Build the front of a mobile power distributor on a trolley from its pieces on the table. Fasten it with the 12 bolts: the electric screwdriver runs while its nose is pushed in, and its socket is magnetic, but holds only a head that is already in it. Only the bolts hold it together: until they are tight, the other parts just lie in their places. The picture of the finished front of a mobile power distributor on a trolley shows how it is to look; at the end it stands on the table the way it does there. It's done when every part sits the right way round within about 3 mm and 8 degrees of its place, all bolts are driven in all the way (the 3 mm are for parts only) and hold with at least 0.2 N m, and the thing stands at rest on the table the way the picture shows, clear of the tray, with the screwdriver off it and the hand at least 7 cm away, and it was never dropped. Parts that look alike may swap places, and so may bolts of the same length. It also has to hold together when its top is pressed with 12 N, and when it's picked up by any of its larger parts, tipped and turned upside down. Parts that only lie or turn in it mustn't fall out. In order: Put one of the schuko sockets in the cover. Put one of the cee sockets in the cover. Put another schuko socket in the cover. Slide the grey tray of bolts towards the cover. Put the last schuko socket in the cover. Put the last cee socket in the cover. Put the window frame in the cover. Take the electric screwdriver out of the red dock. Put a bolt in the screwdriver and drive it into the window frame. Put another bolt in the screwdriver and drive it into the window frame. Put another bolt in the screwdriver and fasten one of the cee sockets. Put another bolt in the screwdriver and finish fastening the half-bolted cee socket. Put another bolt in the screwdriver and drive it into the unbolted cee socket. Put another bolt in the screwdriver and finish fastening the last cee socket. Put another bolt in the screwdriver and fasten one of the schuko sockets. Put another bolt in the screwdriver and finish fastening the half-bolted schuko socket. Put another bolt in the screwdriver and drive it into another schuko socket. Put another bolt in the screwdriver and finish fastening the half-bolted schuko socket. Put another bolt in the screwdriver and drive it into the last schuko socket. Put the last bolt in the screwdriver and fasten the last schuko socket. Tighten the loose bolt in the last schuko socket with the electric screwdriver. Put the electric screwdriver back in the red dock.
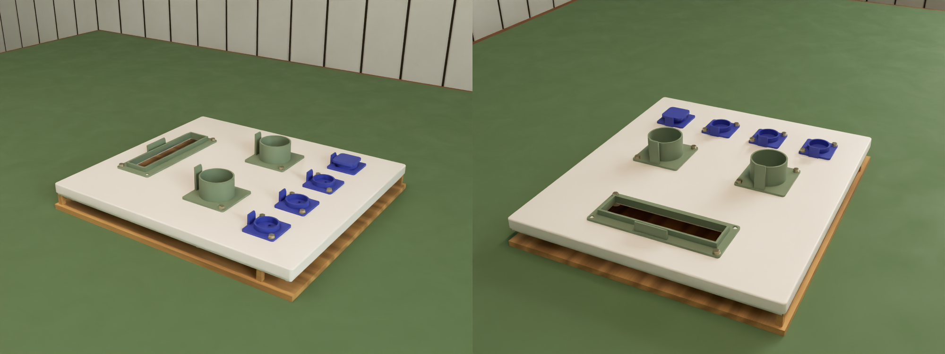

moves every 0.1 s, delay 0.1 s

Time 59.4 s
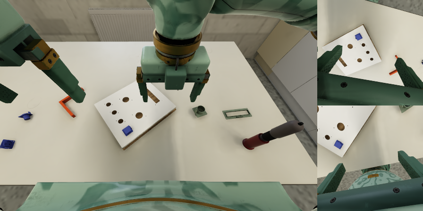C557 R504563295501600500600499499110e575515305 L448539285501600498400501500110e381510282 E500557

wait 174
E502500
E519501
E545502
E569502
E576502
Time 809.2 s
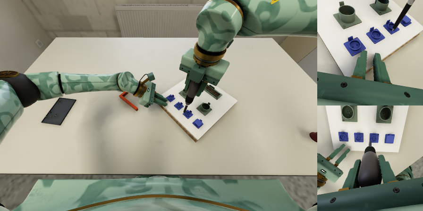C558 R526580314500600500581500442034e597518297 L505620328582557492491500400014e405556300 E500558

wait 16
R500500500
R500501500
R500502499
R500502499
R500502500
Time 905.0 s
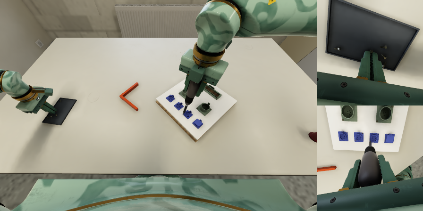C558 R526581315500600499582499442034e597518297 L361627321501600500494500400003e363538258 E500558

hold
hold
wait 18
L501497500500500499500
L505489499499500498500
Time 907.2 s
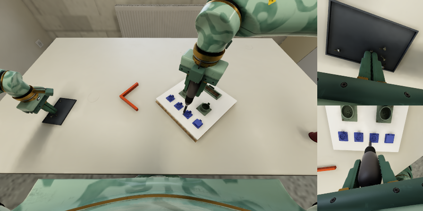C558 R526581315500600499582499442034e597518297 L362627321502600500494500400001e363538258 E500558

L511477499498501497500
L518468498497503495500
L525463497495504493500
L531461495493504491500
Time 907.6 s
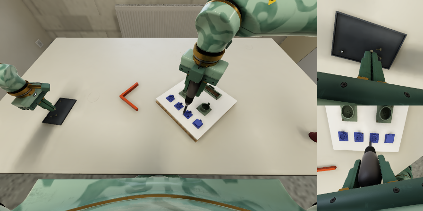C558 R526581315500600499582499442034e597518297 L368617321507600497492498400001e362535256 E500558

L538464495492505488500e502489506
L544470494492506486500
L549478494491507485500
L554486493491507483500
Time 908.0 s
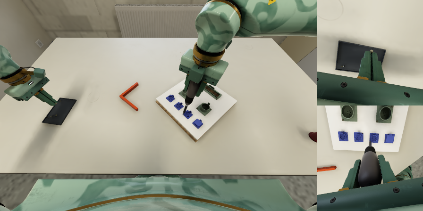C558 R526581315500600499582499442034e597518297 L384603319524596485483489402001e364532260 E500558

R498495499 L557492493491507481500
R495488499 L558495494491507480500e510502523
R488480498 L558496497492507480500
R481476497 L558496500492507480500
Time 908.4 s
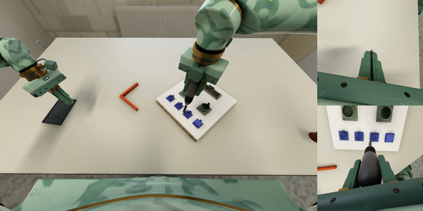C558 R524577314500600499581499442034e595515298 L409601316545584469468483407001e368532269 E500558

R472474495 L558496501492506479500
R463476494 L558496501493505479500
R457479494 L557496500494505479500
R454482493 L557496498494504479500e519517523
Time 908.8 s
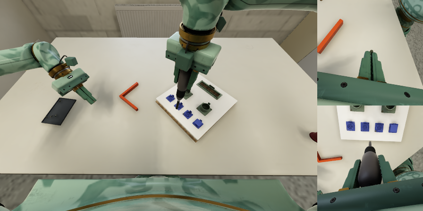C558 R511567313501600499582499442034e581508302 L435600316563563455454484412001e376539281 E500558

R453483494 L556497495495503480500
R453482494 L556500492495503480500
R456483493 L552505489495503480500
R462487494 L547509487495502481500
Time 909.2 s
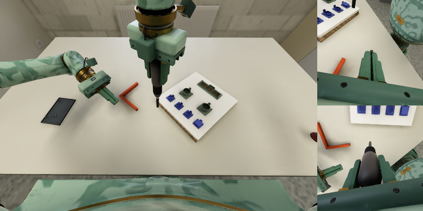C558 R491559310501600499582499442034e561503303 L459600313575538446445491417001e385548288 E500558

R470492495 L540510487496501484500
R479498497 L532510488497500487500e516522505
R488502498 L522507491498500491500
R495506499
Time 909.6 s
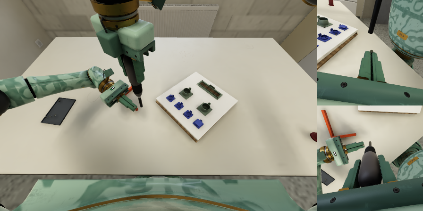C558 R479558308501600499582499442034e552503303 L476604308580518443442499418001e392558291 E500558

R499506499
hold
hold
hold
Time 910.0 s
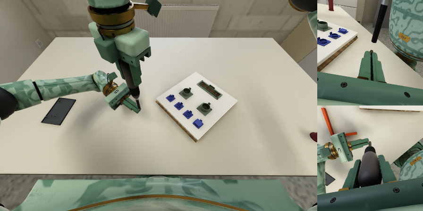C558 R478560308500600499582499442034e551504303 L477605308581517443442500418001e392558291 E500558

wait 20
R500499499
R499501500
R499503500
R498503501
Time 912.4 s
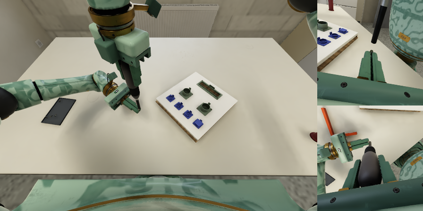C558 R478561308500600499581499442034e551505304 L477605308581517443442500418001e392558291 E500558

R498503501
R498504500
R498504500
R498503500 L501499499
